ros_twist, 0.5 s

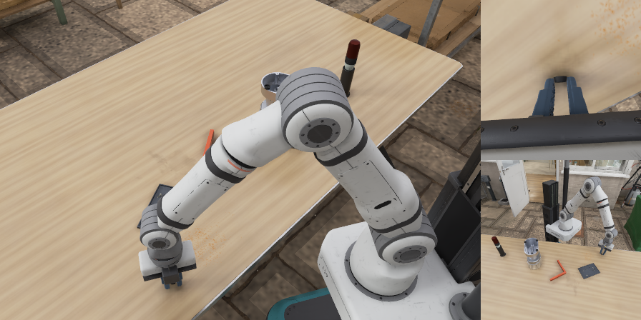R 529 -94 785, 0 0 -100, -100 -1 0, 16. Base. Camera 508 372 1679, -19 -65 -74, -96 27 1

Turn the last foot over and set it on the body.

twist: {linear: {x: 0.002, y: 0.007, z: -0.007}, angular: {x: -0.62, y: -0.01, z: 0.01}}
gripper: {position: 0.014}
cmd_vel: {linear: {x: 0.000, y: 0.000}, angular: {z: 0.000}}
